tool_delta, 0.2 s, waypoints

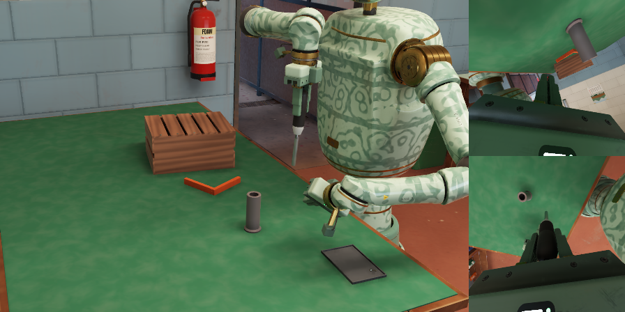R 180 400 1332, 0 100 0, 58 0 81, 31. L 210 625 1258, -35 48 80, -82 -57 -1, 2. Base. Camera 741, 1 37 93, 100 -2 0

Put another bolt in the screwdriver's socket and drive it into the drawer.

R500500499500500500469 L485515511487481467501
